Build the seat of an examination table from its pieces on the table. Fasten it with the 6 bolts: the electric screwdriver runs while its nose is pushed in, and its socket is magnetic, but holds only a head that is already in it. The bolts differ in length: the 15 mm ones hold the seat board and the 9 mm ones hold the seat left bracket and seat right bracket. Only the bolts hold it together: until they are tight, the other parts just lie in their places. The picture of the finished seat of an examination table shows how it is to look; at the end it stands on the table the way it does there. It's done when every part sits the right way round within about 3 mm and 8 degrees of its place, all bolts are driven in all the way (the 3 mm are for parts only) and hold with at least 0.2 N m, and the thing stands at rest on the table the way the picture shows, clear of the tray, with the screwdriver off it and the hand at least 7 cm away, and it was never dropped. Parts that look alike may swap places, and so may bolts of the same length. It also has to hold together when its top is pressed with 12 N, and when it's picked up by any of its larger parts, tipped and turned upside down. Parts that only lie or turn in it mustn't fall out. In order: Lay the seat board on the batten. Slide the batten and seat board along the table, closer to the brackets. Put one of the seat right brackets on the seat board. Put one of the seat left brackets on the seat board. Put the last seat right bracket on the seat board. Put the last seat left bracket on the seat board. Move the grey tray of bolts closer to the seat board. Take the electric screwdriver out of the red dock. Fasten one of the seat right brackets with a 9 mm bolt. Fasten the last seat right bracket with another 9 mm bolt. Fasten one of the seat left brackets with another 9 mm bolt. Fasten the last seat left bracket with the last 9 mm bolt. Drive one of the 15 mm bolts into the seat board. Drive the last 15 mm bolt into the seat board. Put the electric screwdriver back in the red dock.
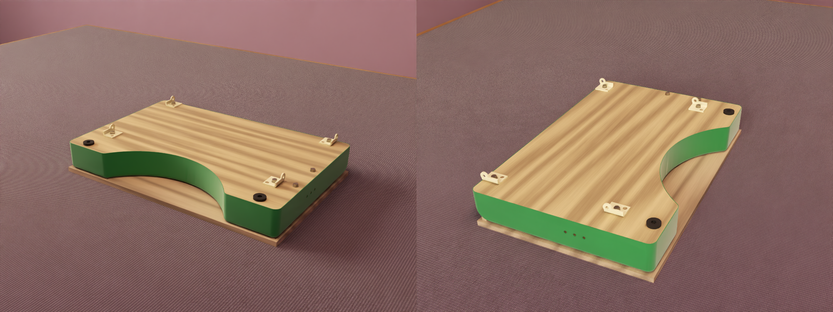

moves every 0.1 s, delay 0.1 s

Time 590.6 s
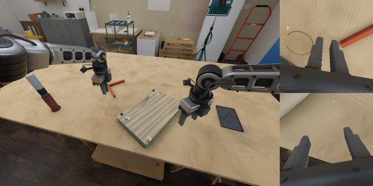C542 R555599319499600498593501538060e612524278 L449603365497600496522504597014e422525305 E504542

R547496521501514499500
R548497522500514499509
R549498522500513499500
R549496522501513499509
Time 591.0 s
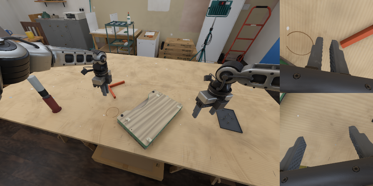C542 R573600327500600498598500520077e616526273 L449606365497600496522504597014e422526306 E504542

R548495520501514500500
R547495520501514500509
R548495521500514499500
R548495521500514499509
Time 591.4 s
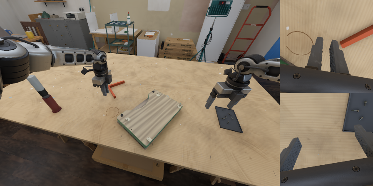C542 R594597337500600499600500499095e618527271 L449605365497600496522504597014e422526305 E504542

R547495523501513500500
R544497522501513500506
R538503519500512499500
R528509514500509499500
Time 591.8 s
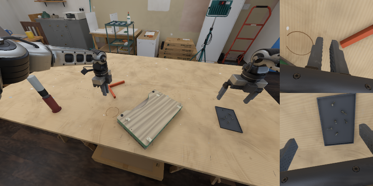C542 R614596346499600500598501479110e615529275 L449605365497600496522504597014e422526305 E504542

R515514507
R504515502501501499500
R500509500
hold
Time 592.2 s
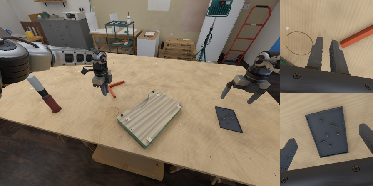C542 R621601350500600500596500471110e611532280 L449605365497600496522504597014e422526305 E504542

hold
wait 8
R500501499
R498506496
R497512491
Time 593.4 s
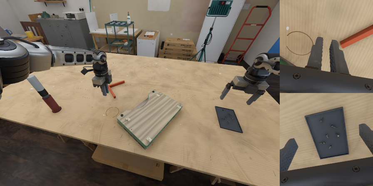C542 R621601350500600500596500471110e611532280 L449605365497600496522504597014e422526305 E504542

R495519486e509501489
R493523482 Le500501500
R492525481e511504486
R493524482
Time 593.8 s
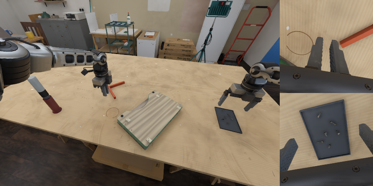C541 R619609345500600500596500471110e615534275 L449606365497600497522504597014e423526306 E504542

R494518487
R496517490
R498514495
R499512497
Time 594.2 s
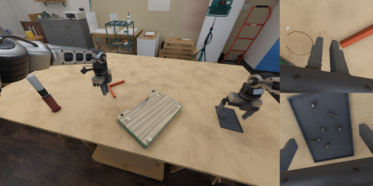C542 R617617338500600500596500471110e618535271 L449604365497600496522504597014e422526305 E504542

R500511499
R500510500
hold
R500501500
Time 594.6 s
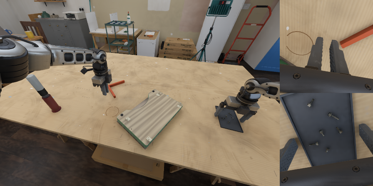C542 R617622337500600500596500471110e617537272 L449605365497600496522504597014e422526305 E504542

R500500500500500500460
R500500500500500500460
R500500500500500500460
R500500500500500500490
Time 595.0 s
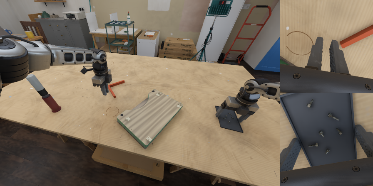C542 R617622337500600500596500471096e617537272 L449605365497600496522504597014e422526305 E504542

R500500500500500500490
R500497500500500500490
R500494501
R500489501
R499484502
R499483502
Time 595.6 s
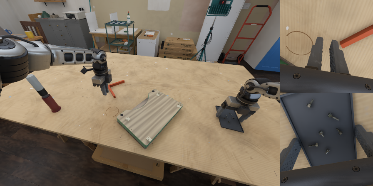C542 R617621337500600499596499471096e617536271 L449605365497600496522504597014e422525305 E504542

hold
R500495500
hold
hold
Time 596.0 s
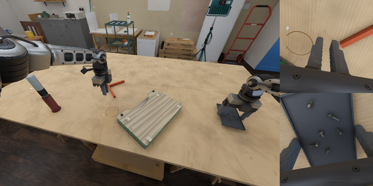C542 R617618338500600500596500471096e618535271 L449605365497600496522504597014e422525305 E504542

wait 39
R498497499
R492497494
R485497488
R479496483
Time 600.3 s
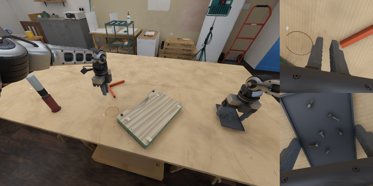C542 R615618336501600500596499471096e618535270 L449605365497600496522504597014e422526305 E504542

R473496481
R471497480
R470498480
R471498480
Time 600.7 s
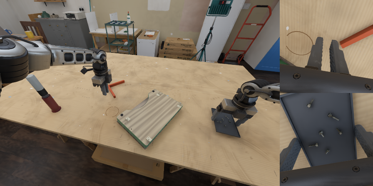C542 R604618328501600500596499471096e622533265 L449605365497600496522504597014e422526305 E504542

R471497481e503496495
R471496481
R471497480
R472498479
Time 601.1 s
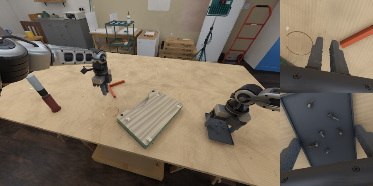C542 R591617319501600500596499471096e623532262 L449605365497600496522504597014e422526305 E504542

R473498479
R474497481
R476498484
R483502489
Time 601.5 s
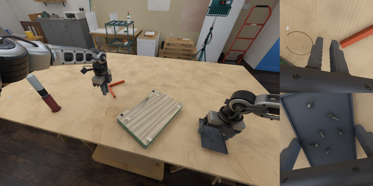C542 R580618310501600500596499471096e624533261 L449605365497600496522504597014e422525305 E504542

R491505493e498500505
R497506497
R499504500
R500503500
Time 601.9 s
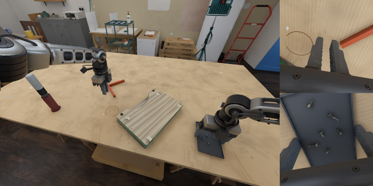C542 R576620308500600500596499471096e623532263 L449603365497600496522504597014e422525305 E504542

R500502499
hold
hold
hold
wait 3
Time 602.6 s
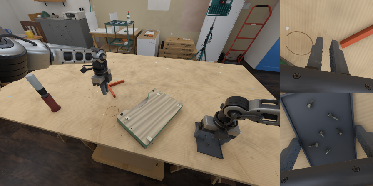C542 R577621308500600500596500471096e622533264 L449604365497600496522504597014e422525305 E504542

hold
hold
hold
R500500500
R500501500
R500497500
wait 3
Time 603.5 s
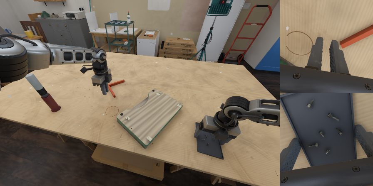C542 R577621308501600500596500471096e622533263 L449604365497600496522504597014e422525305 E504542

hold
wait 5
R500500500500500500514
hold
hold
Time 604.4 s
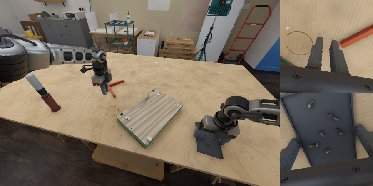C542 R577621308500600500596500471110e623533264 L449603365497600496522504597014e422525305 E504542

hold
R500497499
R500490499
R501483501
R502478503
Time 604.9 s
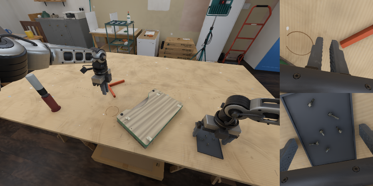C542 R577619308500600500596500471110e623532263 L449604365497600496522504597014e422525305 E504542

R502476507
R503476513
R505476518
R507477521
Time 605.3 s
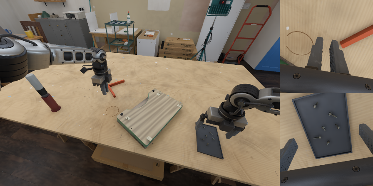C542 R578609311500600500596500471110e624529262 L449604365497600496522504597014e422525305 E504542

R507480519
R505484515
R502490509
hold
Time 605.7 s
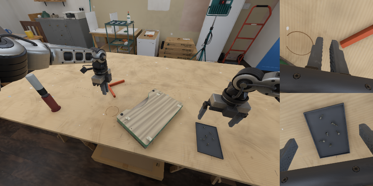C542 R580600319500600500596500471110e622527264 L449604365497600496522504597014e422525305 E504542

hold
hold
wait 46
L499499500500501500503
L494495499500505500500
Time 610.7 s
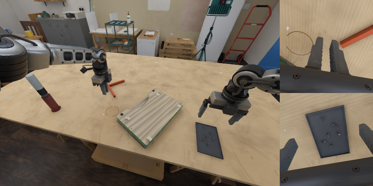C542 R580599320500600500596499471110e622526264 L449604365497600496522504597014e422525305 E504542

L487490498500510499507
L477484496500517499500
L469478495500523499513
L463474494500526499500
